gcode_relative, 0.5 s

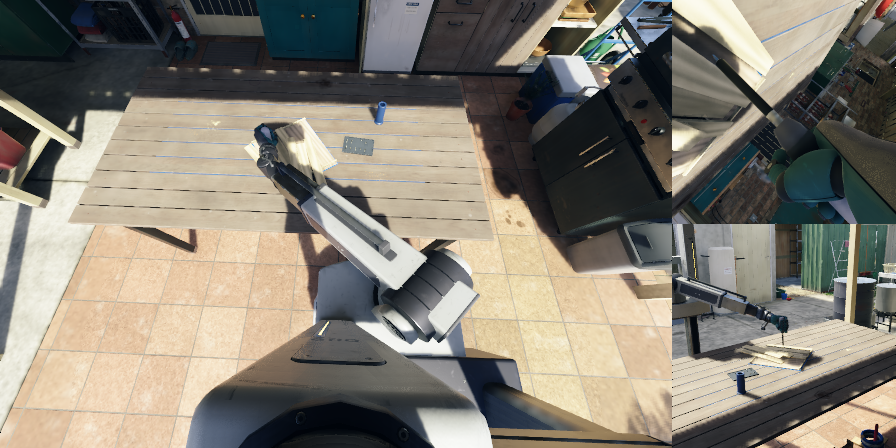R 690 444 169, 92 -37 -14, 35 92 -18, 0, tips 35 65 102, 19 32 74, 5 28 74, -8 26 69, -20 27 70. Base. Camera 10 175 884, 36 1 -93, 3 -100 0

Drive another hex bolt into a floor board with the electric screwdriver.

M100 (thumb) 0.4 -0.7 0.9
